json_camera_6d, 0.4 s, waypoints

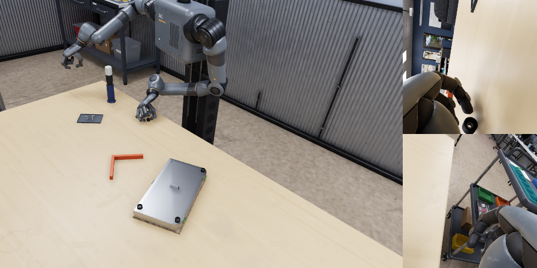R -722 -372 1661, -9 81 58, -90 18 -39, 15, tips 17 25 107, 26 68 109, 6 43 75, -13 41 67. L -271 -68 1521, 29 96 -2, 69 -20 69, 16, tips 17 -24 108, 26 -68 109, 6 -44 75, -13 -40 67. Base. Camera 848, 9 -81 -57
{"right": {"position": [-0.722, -0.372, 1.661], "rotation": [0.419, 0.555, -0.719, -0.904, 0.176, -0.390], "gripper": 0.015, "thumb": [0.017, 0.025, 0.107], "index": [0.026, 0.068, 0.109], "middle": [0.006, 0.043, 0.075], "ring": [-0.013, 0.041, 0.067]}, "left": {"position": [-0.271, -0.068, 1.521], "rotation": [-0.658, 0.213, 0.722, 0.694, -0.199, 0.691], "gripper": 0.016, "thumb": [0.017, -0.024, 0.108], "index": [0.026, -0.068, 0.109], "middle": [0.006, -0.044, 0.075], "ring": [-0.013, -0.040, 0.067]}, "base": [0.000, 0.000, 0.000]}

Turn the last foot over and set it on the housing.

{"right": {"position": [-0.722, -0.372, 1.661], "rotation": [0.419, 0.555, -0.719, -0.904, 0.176, -0.390], "gripper": 0.015, "thumb": [0.017, 0.024, 0.107], "index": [0.026, 0.068, 0.109], "middle": [0.006, 0.043, 0.075], "ring": [-0.013, 0.041, 0.067]}, "left": {"position": [-0.271, -0.069, 1.519], "rotation": [-0.612, 0.339, 0.714, 0.707, -0.171, 0.687], "gripper": 0.016, "thumb": [0.017, -0.024, 0.108], "index": [0.026, -0.068, 0.109], "middle": [0.006, -0.044, 0.074], "ring": [-0.013, -0.040, 0.067]}, "base": [0.000, 0.000, 0.000]}
